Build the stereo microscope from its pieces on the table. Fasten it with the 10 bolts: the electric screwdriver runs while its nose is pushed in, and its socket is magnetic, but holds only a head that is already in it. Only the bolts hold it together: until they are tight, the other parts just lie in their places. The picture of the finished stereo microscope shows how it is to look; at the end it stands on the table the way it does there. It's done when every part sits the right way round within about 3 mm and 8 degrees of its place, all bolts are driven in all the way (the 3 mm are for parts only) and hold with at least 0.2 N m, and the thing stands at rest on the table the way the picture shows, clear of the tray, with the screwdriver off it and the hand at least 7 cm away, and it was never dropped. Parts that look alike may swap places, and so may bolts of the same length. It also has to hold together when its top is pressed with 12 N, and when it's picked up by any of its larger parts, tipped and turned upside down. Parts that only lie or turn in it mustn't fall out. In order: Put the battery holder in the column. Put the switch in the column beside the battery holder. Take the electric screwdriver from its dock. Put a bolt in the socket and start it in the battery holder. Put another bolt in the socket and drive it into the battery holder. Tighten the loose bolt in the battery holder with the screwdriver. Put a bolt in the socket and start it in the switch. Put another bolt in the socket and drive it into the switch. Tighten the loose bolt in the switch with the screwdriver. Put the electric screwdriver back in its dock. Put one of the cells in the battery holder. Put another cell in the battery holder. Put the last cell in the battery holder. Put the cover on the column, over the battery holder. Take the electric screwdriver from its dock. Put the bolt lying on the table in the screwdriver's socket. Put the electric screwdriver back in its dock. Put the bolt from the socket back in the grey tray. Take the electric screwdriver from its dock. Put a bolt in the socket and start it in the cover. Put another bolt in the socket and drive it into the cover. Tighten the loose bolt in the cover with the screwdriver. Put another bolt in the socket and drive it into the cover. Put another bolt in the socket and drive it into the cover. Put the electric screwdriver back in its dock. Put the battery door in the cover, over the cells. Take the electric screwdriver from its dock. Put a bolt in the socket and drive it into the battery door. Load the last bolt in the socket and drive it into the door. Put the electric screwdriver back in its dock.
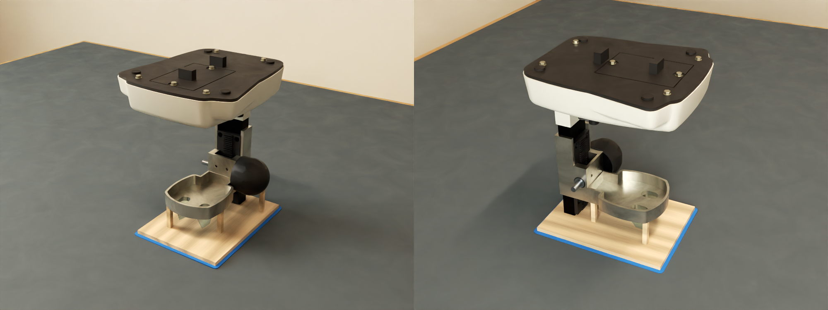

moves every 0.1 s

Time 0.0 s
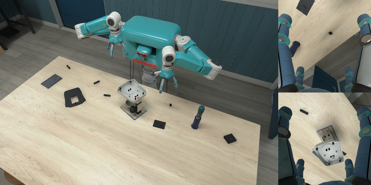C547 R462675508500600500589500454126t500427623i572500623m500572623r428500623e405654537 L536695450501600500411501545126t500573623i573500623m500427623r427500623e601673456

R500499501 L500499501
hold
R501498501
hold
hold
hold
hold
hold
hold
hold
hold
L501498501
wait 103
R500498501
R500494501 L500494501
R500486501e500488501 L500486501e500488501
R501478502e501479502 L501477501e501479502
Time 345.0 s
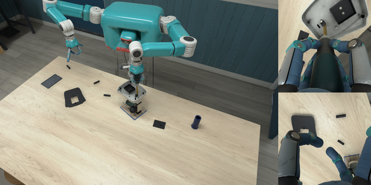C547 R384693525500600500595500470012t500488611i596500609m500513612r405500609e343631584 L493689453501600501421500561022t500520622i517500622m500484623r482500623e563643470

L500500501t502477486i469502479m508533475r528502482
Lt502477486i469502479m508533475r528502482
L500498501t502477487i469502479m508533475r528502482
Lt502477487i469502479m508533475r528502482
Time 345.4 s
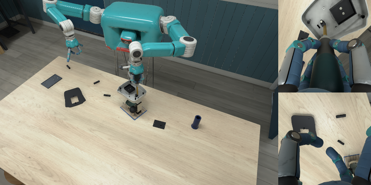C547 R384693525500600500595500470012t500488611i596500609m500513612r405500609e343631584 L493689453501600501421500561022t500520622i517500622m500484623r482500623e563643470

Lt502477487i469502479m508533475r528502482
Lt502477487i469502479m508533475r528502482
L501498501t502477486i469502479m508533475r528502482
Lt502477486i469502479m508533475r528502482
Lt502477486i469502479m508533475r528502482
Lt502477487i469502479m508533475r528502482
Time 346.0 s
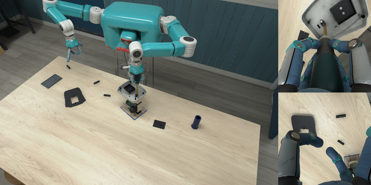C547 R384693525500600500595500470012t500488611i596500609m500513612r405500609e343631584 L493689453501600501421500561022t500520622i517500622m500484623r482500623e563643470

Lt502477487i469502479m508533475r528502482
L500497501t502477487i469502479m508533475r528502482
Lt502477486i469502479m508533475r528502482
L500496501t502477486i469502479m508533475r528502482
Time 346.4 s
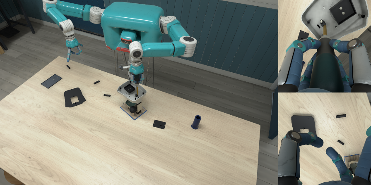C547 R384693525500600500595500470012t500488611i596500609m500513612r405500609e343631584 L493689453501600501421500561022t500520622i517500622m500484623r482500623e563643470

L500495501t502477486i469502479m508533475r528502482
Lt502477486i469502479m508533475r528502482
Lt502477486i469502479m508533475r528502482
Lt502477486i469502479m508533475r528502482
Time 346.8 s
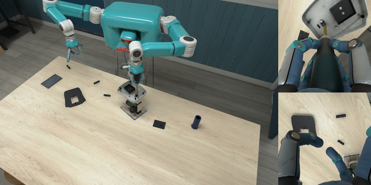C547 R384693525500600500595500470012t500488611i596500609m500513612r405500609e343631584 L493688453501600501421500561022t500520622i517500622m500484623r482500623e563643470

Lt502477486i469502479m508533475r528502482
Lt502477486i469502479m508533475r528502482
Lt502477486i469502479m508533475r528502482
L501498501t502477486i469502479m508533475r528502482
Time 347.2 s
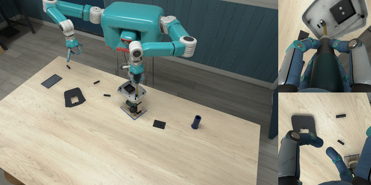C547 R384693525500600500595500470012t500488611i596500609m500513612r405500609e343631584 L493688453501600501421500561022t500520622i517500622m500484623r482500623e563643470

L501499501t502477486i469502479m508533475r528502482
L500500501t502477486i469502479m508533475r528502482
L500500500t502477486i469502479m508533475r528502482
L500498501t502477487i469502479m508533475r528502482
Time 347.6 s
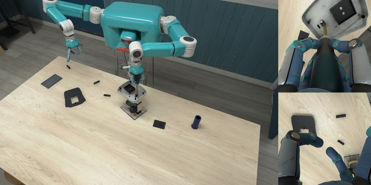C547 R384693525500600500595500470012t500488611i596500609m500513612r405500609e343631584 L493689453501600501421500561022t500520622i517500622m500484623r482500623e563643470

Lt502477487i469502479m508533475r528502482
Lt502477487i469502479m508533475r528502482
Lt502477487i469502479m508533475r528502482
Lt502477487i469502479m508533475r528502482
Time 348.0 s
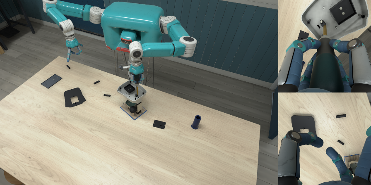C547 R384693525500600500595500470012t500488611i596500609m500513612r405500609e343631584 L493689453501600501421500561022t500520622i517500622m500484623r482500623e563643470

Lt502477486i469502479m508533475r528502482
Lt502477486i469502479m508533475r528502482
Lt502477486i469502479m508533475r528502482
Lt502477487i469502479m508533475r528502482
L501497500t502477487i469502479m508533475r528502482
Lt502477486i469502479m508533475r528502482
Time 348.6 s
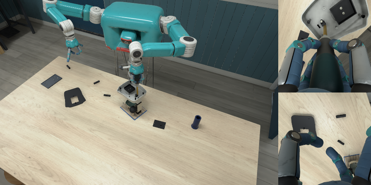C547 R384693525500600500595500470012t500488611i596500609m500513612r405500609e343631584 L494689453501600501421500561022t500520622i517500622m500484623r482500623e563643470

L501496501t502477486i469502479m508533475r528502482
Lt502477486i469502479m508533475r528502482
Lt502477486i469502479m508533475r528502482
L500496501t502477486i469502479m508533475r528502482
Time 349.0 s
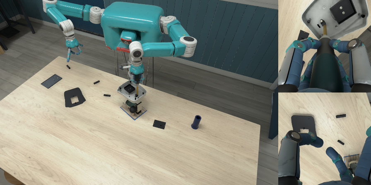C547 R384693525500600500595500470012t500488611i596500609m500513612r405500609e343631584 L494689453501600501421500561022t500520622i517500622m500484623r482500623e563643470

Lt502477486i469502479m508533475r528502482
Lt502477486i469502479m508533475r528502482
Lt502477486i469502479m508533475r528502482
Lt502477486i469502479m508533475r528502482
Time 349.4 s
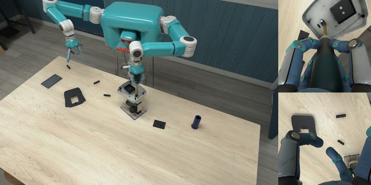C547 R384693525500600500595500470012t500488611i596500609m500513612r405500609e343631584 L494688453501600501421500561022t500520622i517500622m500484623r482500623e563643470

L501498502t502477486i469502479m508533475r528502482
L500499502t502477486i469502479m508533475r528502482
L500499501t502477486i469502479m508533475r528502482
L501500501t502477486i469502479m508533475r528502482
